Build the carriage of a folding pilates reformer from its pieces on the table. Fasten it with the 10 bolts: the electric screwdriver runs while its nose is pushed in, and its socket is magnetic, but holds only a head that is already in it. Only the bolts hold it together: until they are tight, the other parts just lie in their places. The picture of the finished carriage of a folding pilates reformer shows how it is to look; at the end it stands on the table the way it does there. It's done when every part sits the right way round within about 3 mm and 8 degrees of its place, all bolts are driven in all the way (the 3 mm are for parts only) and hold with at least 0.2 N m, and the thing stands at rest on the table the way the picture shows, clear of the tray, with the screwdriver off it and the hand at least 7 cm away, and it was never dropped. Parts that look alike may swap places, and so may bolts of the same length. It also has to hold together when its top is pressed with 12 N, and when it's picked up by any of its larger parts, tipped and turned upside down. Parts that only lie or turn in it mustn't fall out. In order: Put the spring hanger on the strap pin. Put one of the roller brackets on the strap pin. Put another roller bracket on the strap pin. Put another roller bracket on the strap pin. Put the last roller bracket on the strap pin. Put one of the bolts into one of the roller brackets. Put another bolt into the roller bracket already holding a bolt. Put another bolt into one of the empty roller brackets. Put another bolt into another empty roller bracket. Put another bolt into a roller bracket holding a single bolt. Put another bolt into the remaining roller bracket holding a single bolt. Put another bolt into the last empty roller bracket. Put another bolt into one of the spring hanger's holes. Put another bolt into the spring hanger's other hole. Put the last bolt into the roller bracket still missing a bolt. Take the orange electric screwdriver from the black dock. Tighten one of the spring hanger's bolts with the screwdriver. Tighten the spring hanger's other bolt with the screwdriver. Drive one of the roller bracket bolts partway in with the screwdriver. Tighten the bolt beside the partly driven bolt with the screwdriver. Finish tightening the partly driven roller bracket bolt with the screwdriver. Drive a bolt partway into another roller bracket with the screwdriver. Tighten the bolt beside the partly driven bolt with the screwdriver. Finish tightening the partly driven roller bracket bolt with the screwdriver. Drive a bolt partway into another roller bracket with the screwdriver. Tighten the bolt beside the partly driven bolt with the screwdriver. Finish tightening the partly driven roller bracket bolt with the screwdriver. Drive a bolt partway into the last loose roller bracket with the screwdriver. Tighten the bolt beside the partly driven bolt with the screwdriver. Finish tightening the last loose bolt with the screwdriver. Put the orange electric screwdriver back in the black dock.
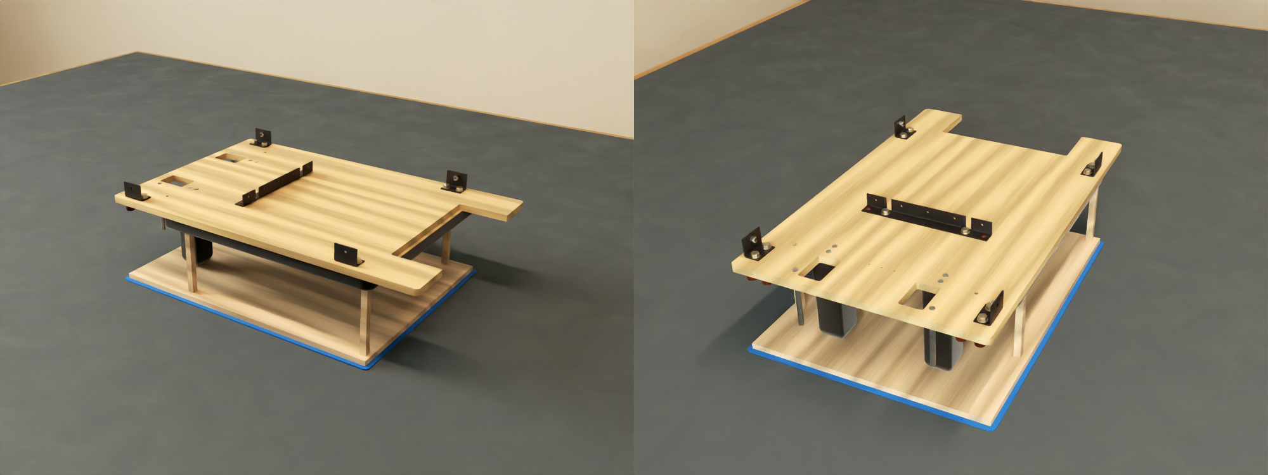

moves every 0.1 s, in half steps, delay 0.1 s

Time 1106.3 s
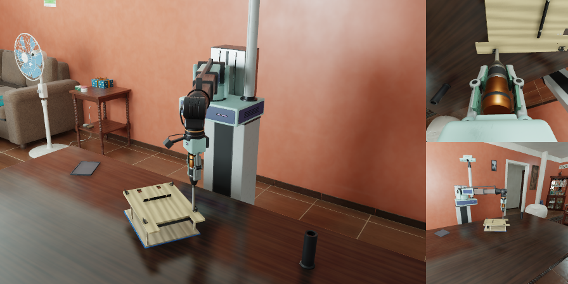C520 R485642562501600500455501589034e487586587

hold
hold
hold
hold
hold
hold
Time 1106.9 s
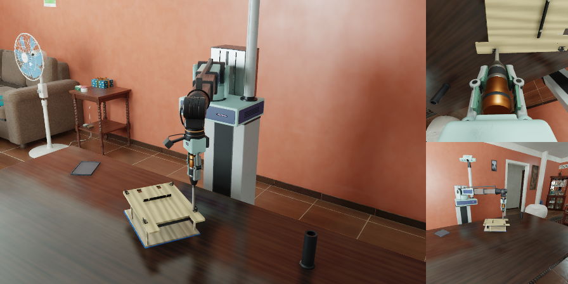C520 R485642562501600500455501589034e487586587

hold
hold
hold
hold
hold
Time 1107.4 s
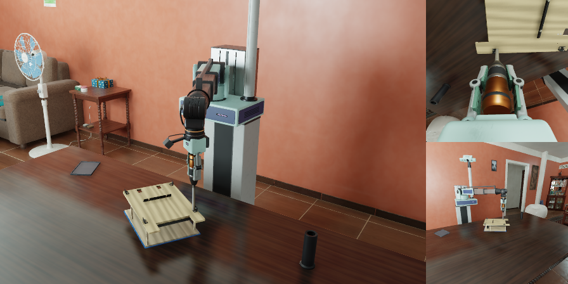C520 R485642562501600500455501589034e487586587

hold
hold
hold
hold
hold
hold
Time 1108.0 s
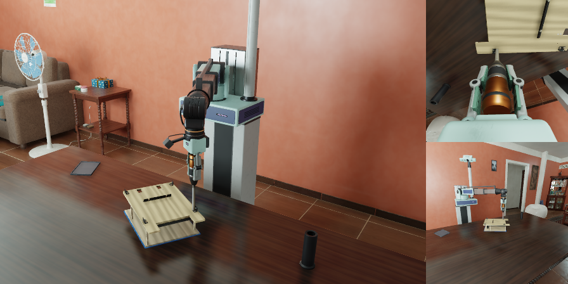C520 R485642562501600500455501589034e487586587

hold
hold
hold
hold
hold
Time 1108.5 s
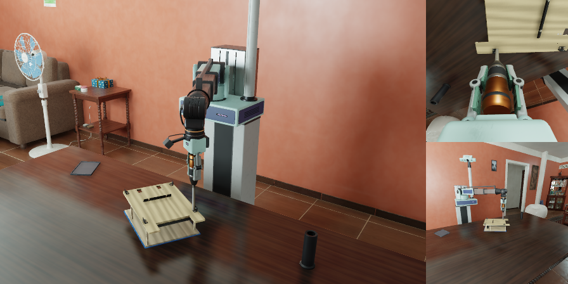C520 R485642562501600500455501589034e487586587

hold
hold
hold
hold
hold
hold
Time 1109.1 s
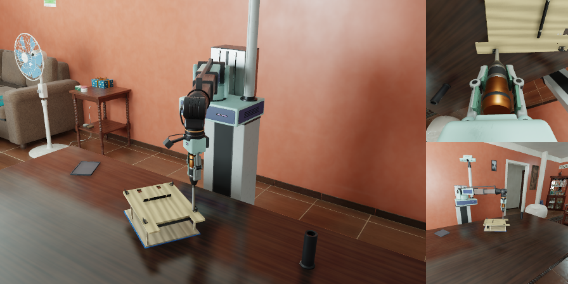C520 R485642562501600500455501589034e487586587

hold
hold
hold
hold
hold
hold
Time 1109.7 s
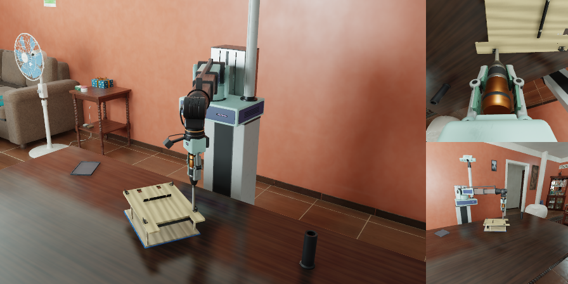C520 R485642562501600500455501589034e487586587

hold
hold
hold
hold
hold
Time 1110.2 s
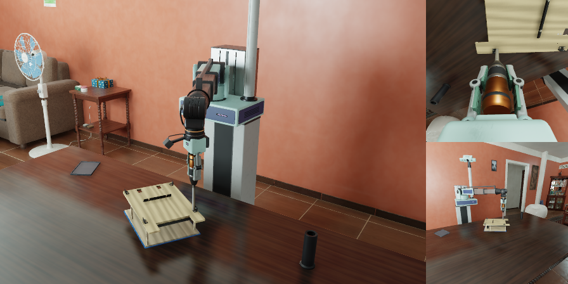C520 R485642562501600500455501589034e487586587

hold
hold
hold
hold
hold
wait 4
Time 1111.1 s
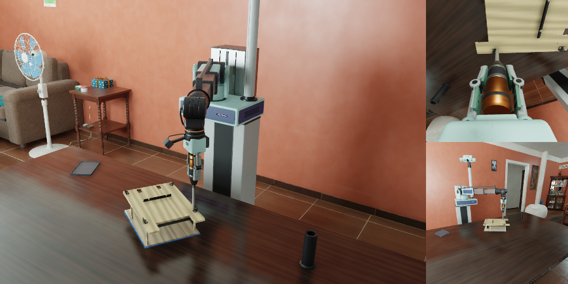C520 R485642562501600500455501589034e487586587

hold
hold
hold
hold
hold
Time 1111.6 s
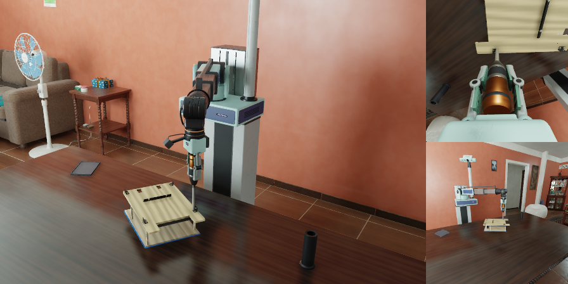C520 R485642562501600500455501589034e487586587

hold
hold
hold
R500498500
R500496500
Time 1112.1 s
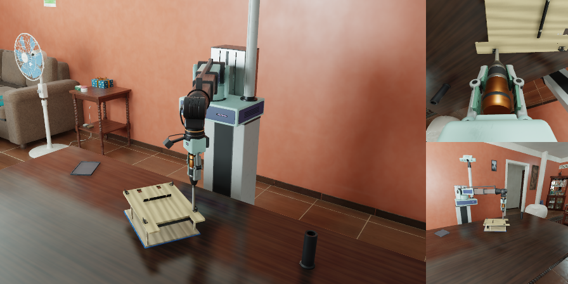C520 R485642562501600500455501589034e487586587

R500492500
R500484500500504500500
R498474500500508500500
R494466497500518500500
R489466496500532500500
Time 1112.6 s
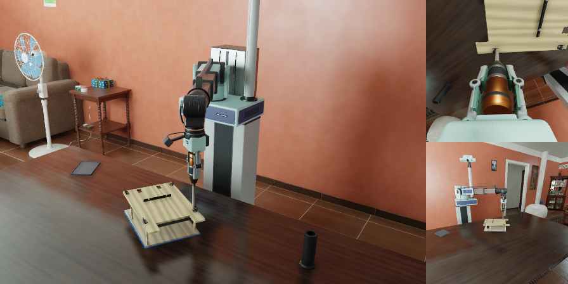C520 R485640562501600500457501590034e487585586

R481474490500552500500
R474476487498570500500
R466480483498582500500
R461482480498588498500
R459484480498588498500
